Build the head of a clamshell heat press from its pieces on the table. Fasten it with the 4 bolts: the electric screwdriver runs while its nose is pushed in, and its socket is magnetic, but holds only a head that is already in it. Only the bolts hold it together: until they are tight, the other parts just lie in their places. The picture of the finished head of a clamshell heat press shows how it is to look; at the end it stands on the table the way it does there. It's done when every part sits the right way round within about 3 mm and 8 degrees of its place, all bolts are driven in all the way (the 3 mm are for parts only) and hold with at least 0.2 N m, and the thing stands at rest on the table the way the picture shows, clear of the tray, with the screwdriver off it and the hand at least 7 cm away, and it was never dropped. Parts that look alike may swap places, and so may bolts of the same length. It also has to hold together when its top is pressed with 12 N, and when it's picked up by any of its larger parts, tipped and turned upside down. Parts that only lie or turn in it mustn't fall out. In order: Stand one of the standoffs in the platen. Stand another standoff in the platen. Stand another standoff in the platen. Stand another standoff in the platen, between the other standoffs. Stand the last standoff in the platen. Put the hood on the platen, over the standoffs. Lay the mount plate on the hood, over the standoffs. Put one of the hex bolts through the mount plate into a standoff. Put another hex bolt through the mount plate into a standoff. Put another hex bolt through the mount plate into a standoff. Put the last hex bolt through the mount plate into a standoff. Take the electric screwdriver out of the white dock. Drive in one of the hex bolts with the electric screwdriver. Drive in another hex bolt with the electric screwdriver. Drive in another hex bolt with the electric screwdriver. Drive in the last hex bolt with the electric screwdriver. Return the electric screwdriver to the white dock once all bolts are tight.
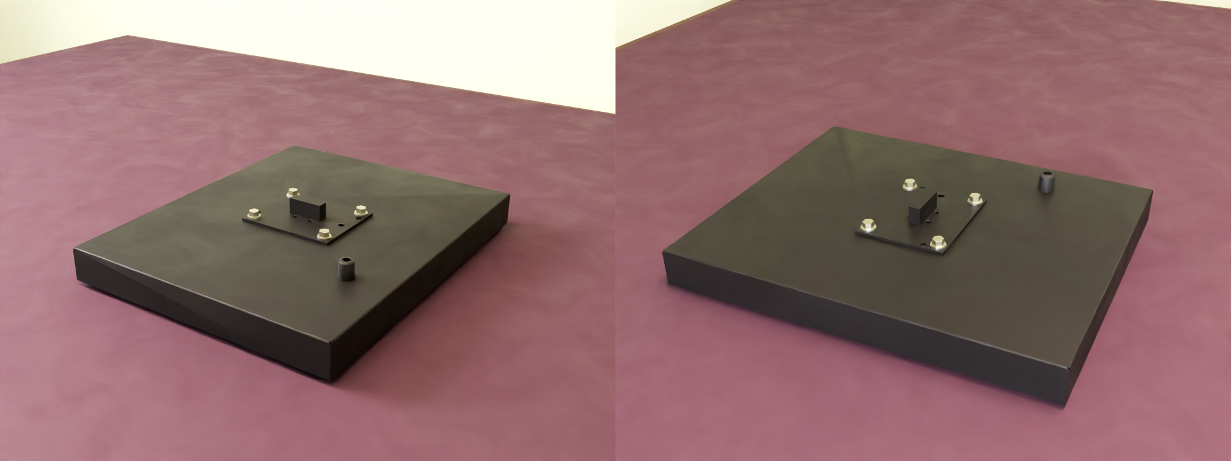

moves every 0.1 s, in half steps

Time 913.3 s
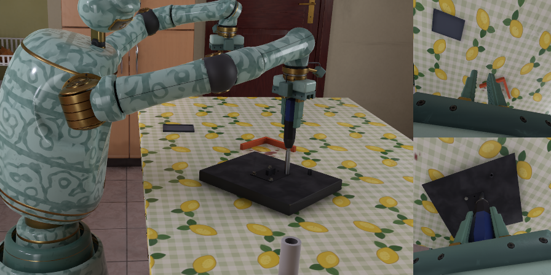C519 R562615621501600499568499427030e509571573 L520604737500600500598500518020e451564752

R500506500
R500504500
hold
hold
R497506499
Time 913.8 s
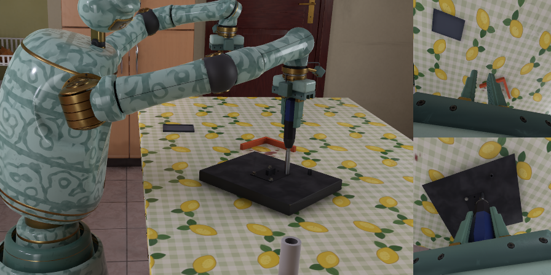C519 R562615621501600500568499427031e509571572 L520604737500600500598500518020e451564752

R497504499
hold
hold
hold
R500504500
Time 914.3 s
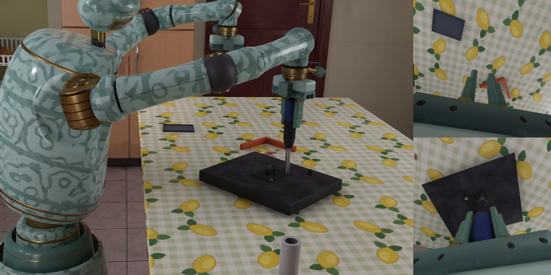C519 R562615621501600499568499427031e509571573 L520604737500600500598500518020e451564752

hold
hold
hold
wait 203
R500502500
R500496500
